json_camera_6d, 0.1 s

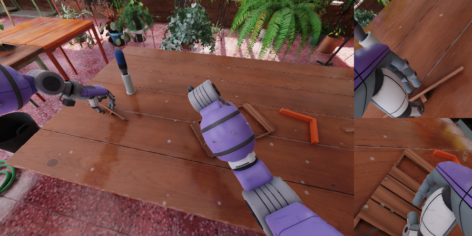R 176 18 559, 6 63 78, 92 -34 21, 4, tips 17 33 106, 18 61 108, 7 44 74, -10 41 66. L -298 -41 595, 1 62 79, -58 64 -50, 23, tips 14 -28 124, 24 -66 125, 6 -66 125, -10 -40 66. Base. Head 13 50. Camera 480, 0 -64 -77
{"right": {"position": [0.176, 0.018, 0.559], "rotation": [-0.395, -0.702, 0.593, 0.917, -0.342, 0.206], "gripper": 0.004, "thumb": [0.017, 0.033, 0.106], "index": [0.018, 0.061, 0.108], "middle": [0.007, 0.044, 0.074], "ring": [-0.010, 0.041, 0.066]}, "left": {"position": [-0.298, -0.041, 0.595], "rotation": [0.813, 0.449, -0.370, -0.581, 0.644, -0.497], "gripper": 0.023, "thumb": [0.014, -0.028, 0.124], "index": [0.024, -0.066, 0.125], "middle": [0.006, -0.066, 0.125], "ring": [-0.010, -0.040, 0.066]}, "base": [0.000, 0.000, 0.000], "head": [0.225, 0.874]}

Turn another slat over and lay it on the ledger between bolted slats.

{"right": {"position": [0.176, 0.018, 0.559], "rotation": [-0.395, -0.702, 0.593, 0.917, -0.342, 0.206], "gripper": 0.004, "thumb": [0.017, 0.033, 0.106], "index": [0.017, 0.061, 0.108], "middle": [0.007, 0.043, 0.074], "ring": [-0.010, 0.041, 0.066]}, "left": {"position": [-0.287, -0.041, 0.584], "rotation": [0.819, 0.447, -0.361, -0.572, 0.685, -0.451], "gripper": 0.031, "thumb": [0.015, -0.024, 0.124], "index": [0.024, -0.071, 0.125], "middle": [0.006, -0.070, 0.125], "ring": [-0.010, -0.040, 0.066]}, "base": [0.000, 0.000, 0.000], "head": [0.223, 0.874]}
